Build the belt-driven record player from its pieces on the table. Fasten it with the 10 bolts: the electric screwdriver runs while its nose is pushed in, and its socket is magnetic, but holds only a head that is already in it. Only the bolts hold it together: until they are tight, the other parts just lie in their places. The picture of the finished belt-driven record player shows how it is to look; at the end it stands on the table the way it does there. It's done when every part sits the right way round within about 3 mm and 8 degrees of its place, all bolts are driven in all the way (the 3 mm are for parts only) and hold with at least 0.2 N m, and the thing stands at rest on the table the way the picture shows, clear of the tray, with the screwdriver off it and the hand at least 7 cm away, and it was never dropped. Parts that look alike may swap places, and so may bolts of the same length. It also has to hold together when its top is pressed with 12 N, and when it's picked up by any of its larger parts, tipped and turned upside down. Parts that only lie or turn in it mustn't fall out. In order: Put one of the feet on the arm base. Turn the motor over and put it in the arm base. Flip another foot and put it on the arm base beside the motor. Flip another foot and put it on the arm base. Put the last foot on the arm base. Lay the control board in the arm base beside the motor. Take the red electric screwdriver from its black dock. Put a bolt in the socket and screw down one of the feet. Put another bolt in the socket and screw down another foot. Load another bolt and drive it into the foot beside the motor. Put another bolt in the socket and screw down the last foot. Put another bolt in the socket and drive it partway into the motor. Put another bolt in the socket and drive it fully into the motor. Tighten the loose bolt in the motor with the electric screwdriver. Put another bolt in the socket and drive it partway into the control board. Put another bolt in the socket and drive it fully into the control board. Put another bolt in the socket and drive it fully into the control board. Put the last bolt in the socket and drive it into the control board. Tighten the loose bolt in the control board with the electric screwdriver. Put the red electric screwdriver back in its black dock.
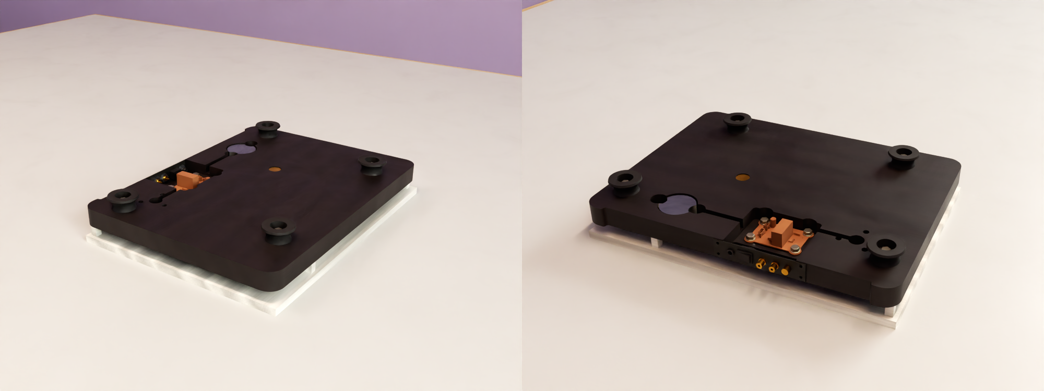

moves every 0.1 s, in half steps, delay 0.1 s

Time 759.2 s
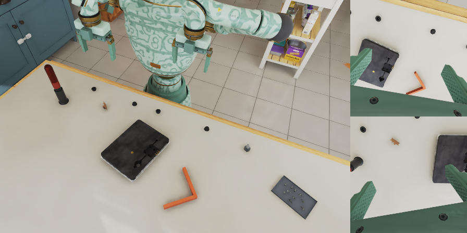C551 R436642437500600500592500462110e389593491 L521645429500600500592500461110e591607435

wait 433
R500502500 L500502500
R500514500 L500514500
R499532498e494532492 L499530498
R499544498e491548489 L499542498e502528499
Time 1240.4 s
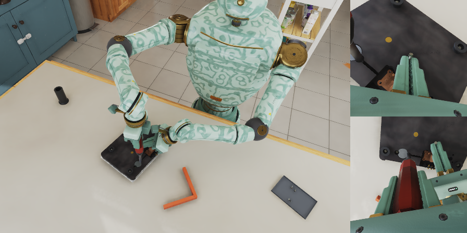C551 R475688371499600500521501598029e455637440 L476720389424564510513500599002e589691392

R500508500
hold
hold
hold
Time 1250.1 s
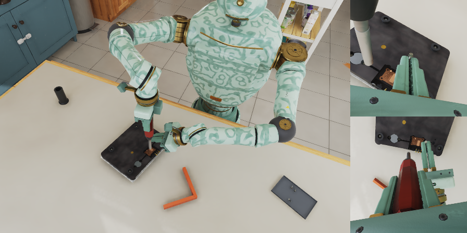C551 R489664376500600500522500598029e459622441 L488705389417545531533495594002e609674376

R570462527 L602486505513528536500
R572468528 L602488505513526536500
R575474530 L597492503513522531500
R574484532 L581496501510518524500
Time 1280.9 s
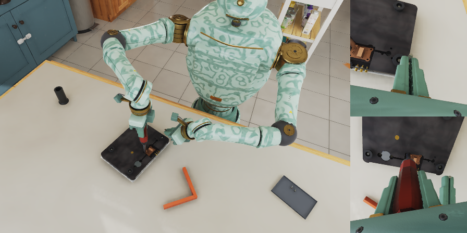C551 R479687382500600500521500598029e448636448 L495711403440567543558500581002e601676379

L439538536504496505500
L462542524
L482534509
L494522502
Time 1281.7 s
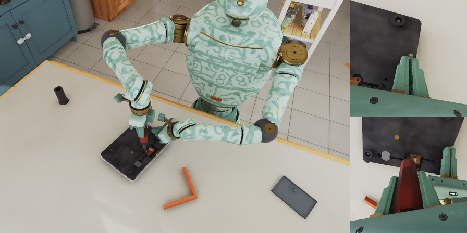C551 R479687382500600500521500598029e448636448 L486720408437564544557500582002e593682384

hold
hold
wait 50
R500500500
R501496502
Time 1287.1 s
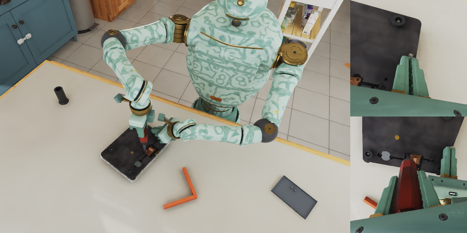C551 R479686382500600500521500598029e449636448 L486720408437564544557500582002e593682384

R501490502
R501480502
R500466500 L501506502
R503458501 L501502502
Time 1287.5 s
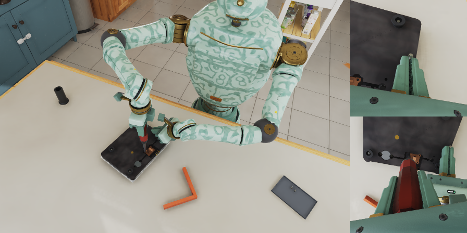C551 R479683382500600500521500598029e449634448 L486720408437564544557500582002e593682384

R512446502 L501488502503500501500
R523434503 L506466498505500507500
R547428509 L520440490511500517500
R567428516 L537430480517500525500
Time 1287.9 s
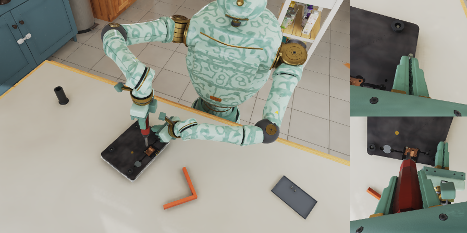C551 R486668384500600500522500598029e452626447 L489711407432556547557500582002e597682383

R579434517 L559442469521500530500
R583442518 L576458460523500534500
R591454516 L587472453523500536500
R595466515 L589482454523500534500
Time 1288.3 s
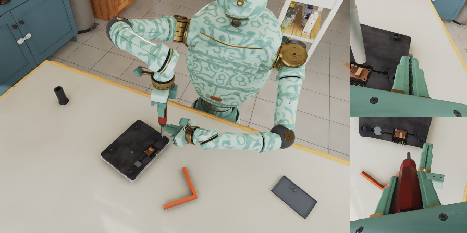C551 R504657387500600500521500598029e459619443 L505702397421530554557500583002e616690383

R593478516 L587490455521502530500
R583488513 L578494459517502525500
R558496509 L553496472511500517500
R533498506 L531498485
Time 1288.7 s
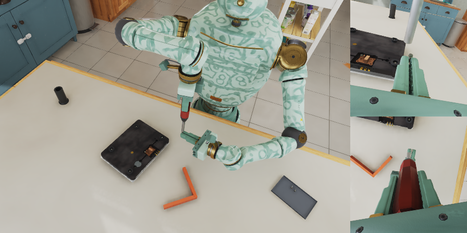C551 R519655389500600500522500598029e467617437 L518701390418513556557500582002e630697388

R512498504 L515498494
R505498502 L506500498501500502500
hold
hold
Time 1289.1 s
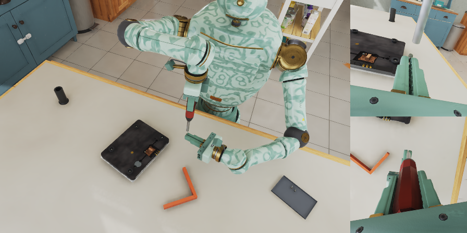C551 R521656389500600500521500598029e468617436 L520701389418511556557500582002e631697389

hold
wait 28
R501498502
R500504500
R500512500
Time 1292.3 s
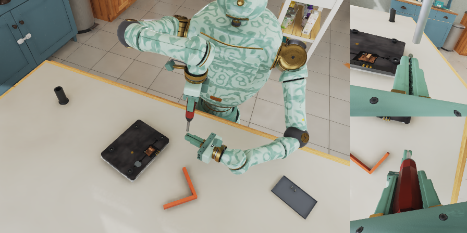C551 R521657389500600500521500598029e468618436 L520701389418511556557500582002e631697389

R498518501
R499518503
R501514502 L501498502
R501510502
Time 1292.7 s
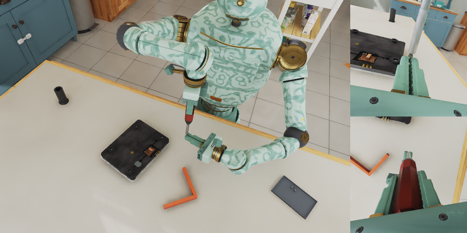C551 R521661389500600500522500598029e467621435 L520701389418511556557500582002e631697389

R501508502
R499506503
R499506503
hold
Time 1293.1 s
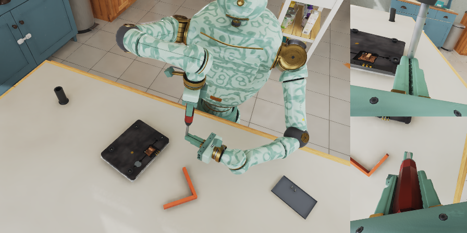C551 R521662389500600500521500598029e466622435 L520702389418511556557500582002e631697389

R501504502
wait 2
R500500500
R500496500
R501494502
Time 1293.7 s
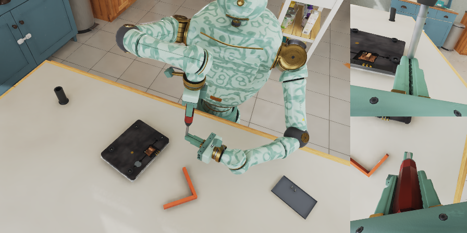C551 R521662389500600500521500598029e467622435 L520701389418511556557500582002e631697389

hold
R501496502
hold
hold
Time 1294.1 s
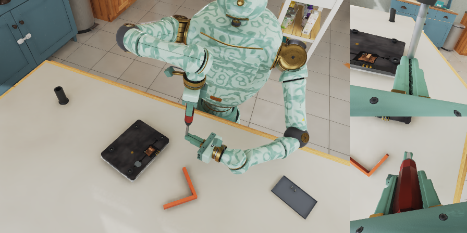C551 R521662389500600500521500598029e467621435 L520701389418511556557500582002e631697389

hold
hold
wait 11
L501498502500500500514
hold
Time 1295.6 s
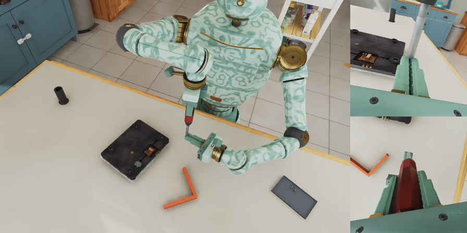C551 R521662389500600500521500598029e467621435 L520701389418511556557500582016e631697389

R501496502
hold
hold
hold
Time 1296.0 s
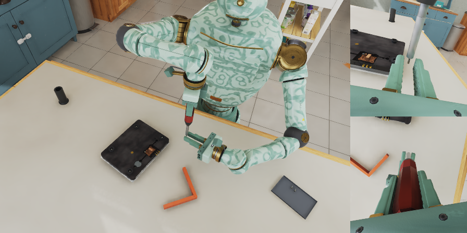C551 R521662389500600500521500598029e467621435 L520701389418511556557500582016e631697389

L502500499
R495496504 L506500498
R488498507 L514498492501500497500
R467504509 L536498483505500491500
R447512507 L563498474509498481500
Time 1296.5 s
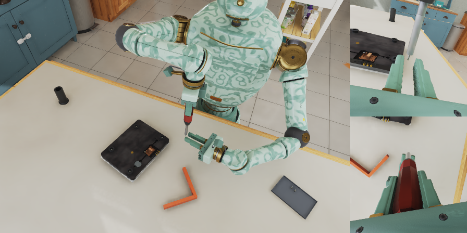C551 R519662390500600500521500598029e464622437 L523701388418512556557498582016e634696388

R434526497 L583502470516492461500
R428536489 L595508467523488441500
R427540485 L603510466527482430500
R427540485 L605510465528476428500
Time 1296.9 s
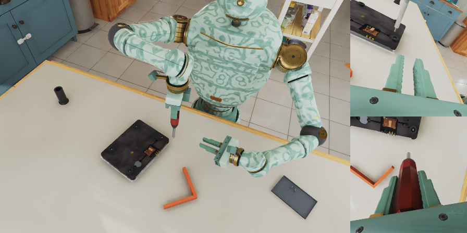C551 R504669388500600500521500598029e456626443 L541702381421531553545469584016e650684385

R430540488 L604510463528468428500
R439536493 L603510462526464427500
R461528499 L603510462524460427500
R481516501 L607512460521454431500
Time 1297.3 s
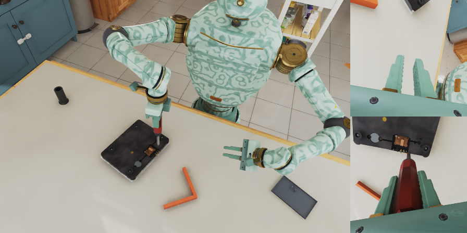C551 R489679386500600500521500598029e451631447 L566705371436564543491438578016e663669385

R494506502 L609512461516448435500
R498500501 L608510462513446436500
L607510460507442439500
L607512460503438440500
